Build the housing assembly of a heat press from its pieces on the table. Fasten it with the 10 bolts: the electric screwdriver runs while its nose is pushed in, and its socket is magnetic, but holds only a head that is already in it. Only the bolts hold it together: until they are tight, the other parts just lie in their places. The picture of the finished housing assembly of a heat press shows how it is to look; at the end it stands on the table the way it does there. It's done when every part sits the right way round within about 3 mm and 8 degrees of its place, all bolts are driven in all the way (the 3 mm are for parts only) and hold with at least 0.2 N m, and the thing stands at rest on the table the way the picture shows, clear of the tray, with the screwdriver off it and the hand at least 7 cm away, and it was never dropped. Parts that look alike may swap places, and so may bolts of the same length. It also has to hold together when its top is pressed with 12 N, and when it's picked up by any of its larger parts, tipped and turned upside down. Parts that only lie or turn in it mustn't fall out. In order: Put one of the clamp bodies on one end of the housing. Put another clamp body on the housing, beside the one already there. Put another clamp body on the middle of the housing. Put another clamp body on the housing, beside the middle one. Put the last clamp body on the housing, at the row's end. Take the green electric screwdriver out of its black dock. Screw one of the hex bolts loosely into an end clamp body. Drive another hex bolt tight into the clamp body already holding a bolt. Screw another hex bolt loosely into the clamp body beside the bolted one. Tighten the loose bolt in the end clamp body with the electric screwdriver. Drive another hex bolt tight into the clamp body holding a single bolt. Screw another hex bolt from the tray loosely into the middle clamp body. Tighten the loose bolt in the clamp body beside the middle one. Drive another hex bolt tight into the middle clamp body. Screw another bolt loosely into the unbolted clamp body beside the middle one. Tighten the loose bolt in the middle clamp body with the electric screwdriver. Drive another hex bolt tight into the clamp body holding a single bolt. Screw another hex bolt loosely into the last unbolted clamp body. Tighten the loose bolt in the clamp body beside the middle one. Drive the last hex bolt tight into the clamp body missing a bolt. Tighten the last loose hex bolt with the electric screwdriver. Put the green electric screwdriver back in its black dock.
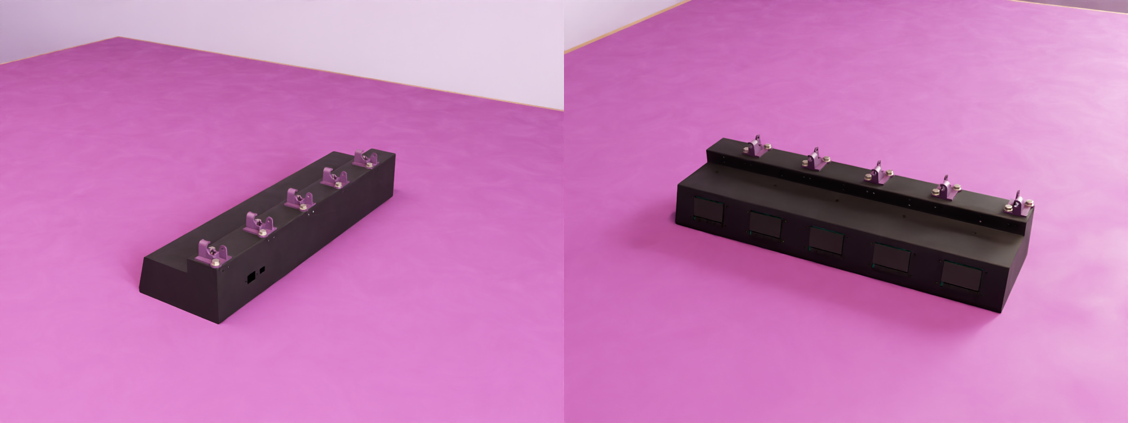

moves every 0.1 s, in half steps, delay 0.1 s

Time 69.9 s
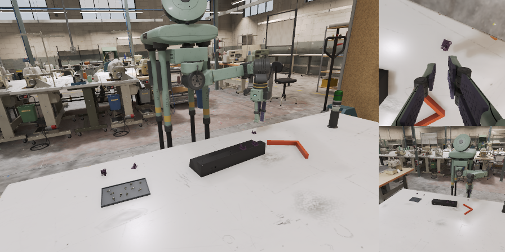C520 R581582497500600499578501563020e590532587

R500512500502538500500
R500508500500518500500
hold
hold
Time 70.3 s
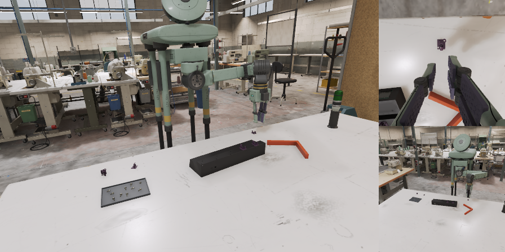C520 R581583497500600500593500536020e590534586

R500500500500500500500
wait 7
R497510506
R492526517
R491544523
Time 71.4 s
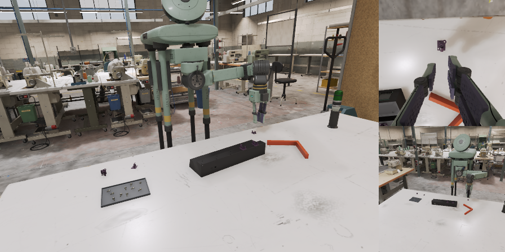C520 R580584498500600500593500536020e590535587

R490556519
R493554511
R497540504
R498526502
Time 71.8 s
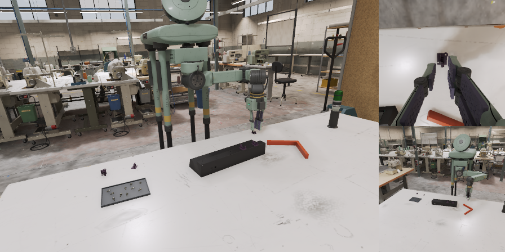C520 R578595501500600500593500536020e589540591

R500516502
R500510500
R500506500
R500504500e500508498
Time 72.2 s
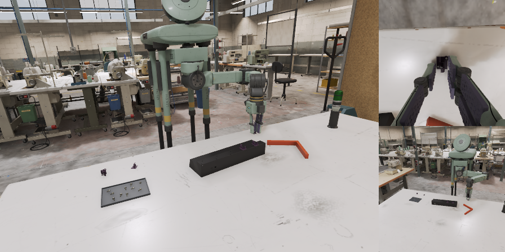C520 R578599501500600500593500536020e588542591

hold
hold
R500500502500500500486
hold
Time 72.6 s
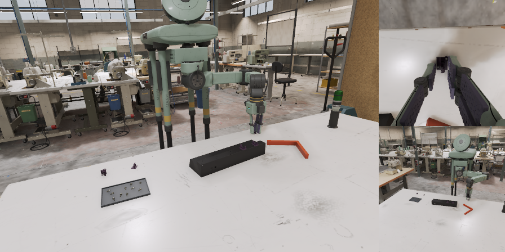C520 R578599501500600500593500536020e588543591

hold
hold
hold
hold
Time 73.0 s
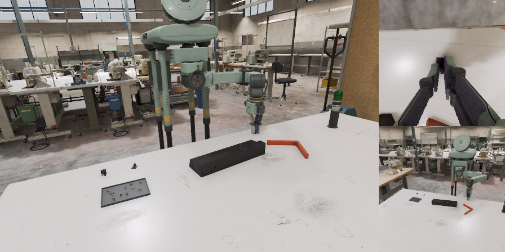C520 R578599502500600500593500536008e588543592

R500498500500500500497
R500488500
R500476500
R500464500
R500456498
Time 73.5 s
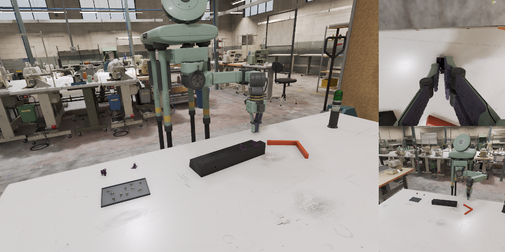C520 R578597502500600500593500536007e588542592

R502458498
R502462500
R500478500
hold
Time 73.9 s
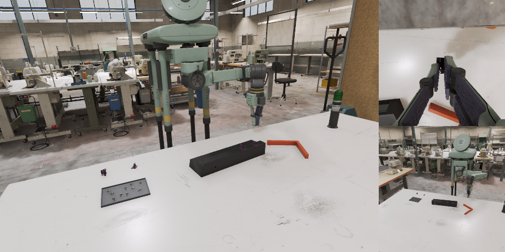C520 R579587502500600500593500536007e589537591

hold
hold
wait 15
R495492491502492500500
R489478477502482500500
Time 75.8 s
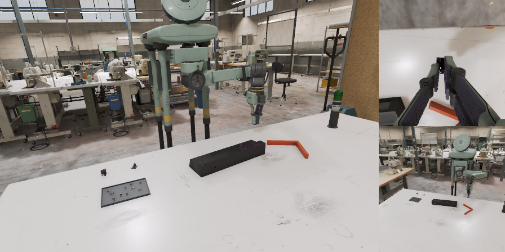C520 R579587502500600500593500536007e589537591

R481474464500460500500
R474480453500436500500
R471486443502420500500
R472490439502416500500
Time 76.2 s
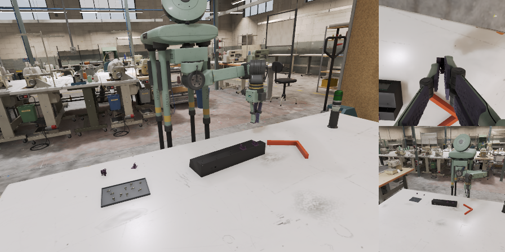C520 R575582494500600500579500562007e591532582

R472490439500416500500
R470488441500416500500
R466490442500416500500
R464492440500416498500
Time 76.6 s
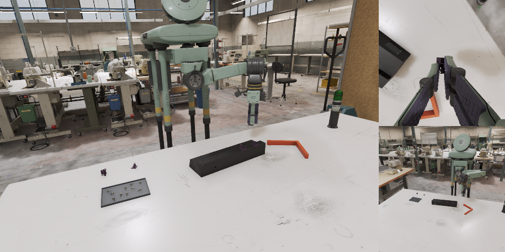C520 R568580481499600502526498596007e593525567

R462492442500418498500
R458492441498416498500
R458494443500418498500
R456494439500416500500
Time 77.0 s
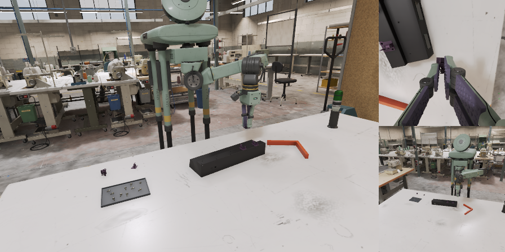C520 R560578468500600502464498593007e591518552

R456494439498416500500
R454494439498416498500
R452494442500418498500
R448496442498416498500
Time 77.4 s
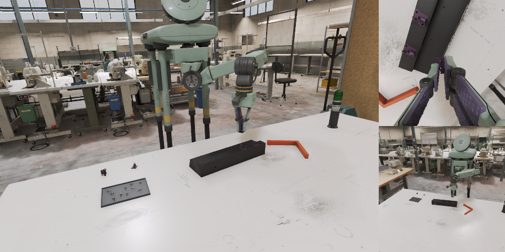C520 R550577455499600502415498553007e587512537

R449498446498416498500e478508436
R449500446498416498500e478520436
R453504450498418500500
R456504453498420500500
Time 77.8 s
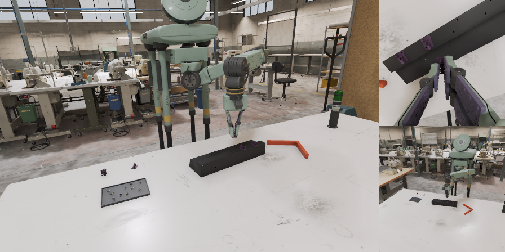C520 R539576442500600501400500492007e581512522

R463504464498440498500
R472508473498468500500
R486508486498488500500
R495502495
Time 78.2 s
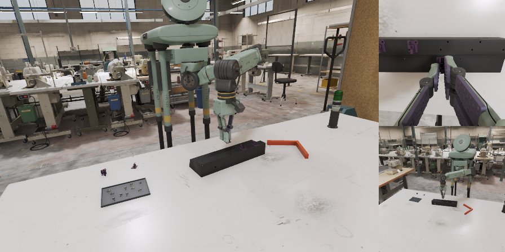C520 R531578434500600500413500450007e575510513

hold
R500500500
hold
hold
hold
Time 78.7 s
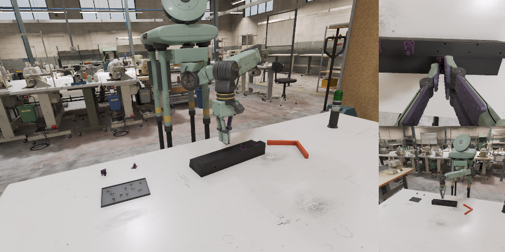C520 R530578433500600499414500449007e574510512

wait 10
R503504494
R508510485
R512518480502500500500
R512522482
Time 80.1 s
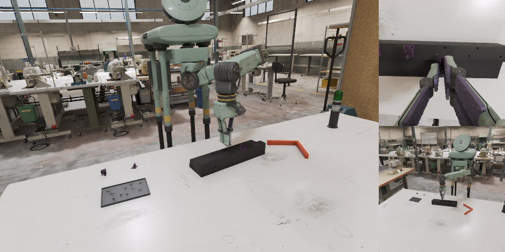C520 R531580431500600500414500449007e574511511

R509522489
R503520494500502500500
R500516498
R500512500
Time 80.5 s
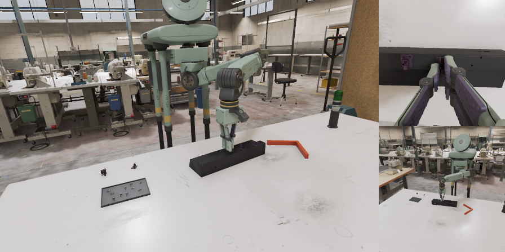C520 R533584429500600501413500450007e573514509

R500508502
R502506500
R502504500
R500502500
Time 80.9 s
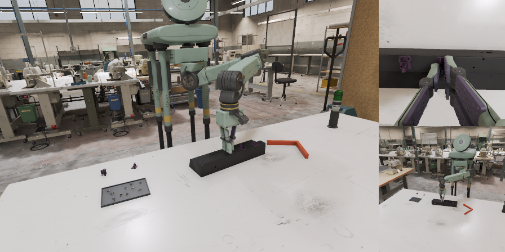C520 R533586429500600501413500450007e574515509

hold
hold
hold
hold
hold
hold
R500502500
hold
R500502500
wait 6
R502500500500500500508
hold
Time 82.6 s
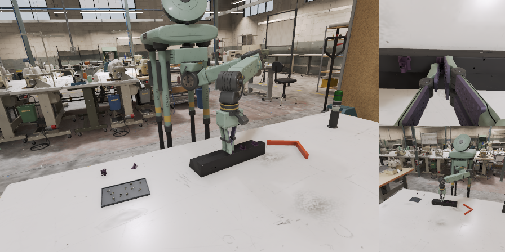C520 R533586429500600501413500450007e574515509

R500500500
hold
R500500500500500500504
R500494500
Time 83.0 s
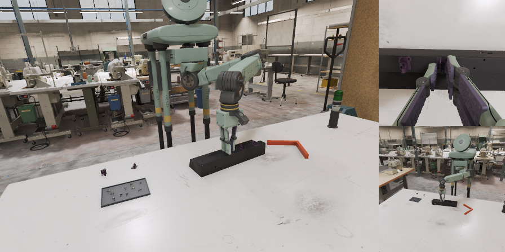C520 R533586429500600501413500450015e574515509

R498484500
R497476504
R494472513
R490472517
